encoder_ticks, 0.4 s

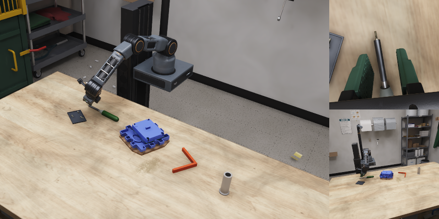R joints 97 65 59 -32 82 92, -99 -515 838, -47 42 -78, 6 89 44, 34. Torso joints 480. Base. Camera 1100 -1837 1964, -40 73 -55, 85 52 8
3149,2787,2724,1686,2981,3094,34,480,0,0,2048

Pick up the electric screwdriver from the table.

3062,2640,2974,1688,2744,3316,46,480,0,0,2048
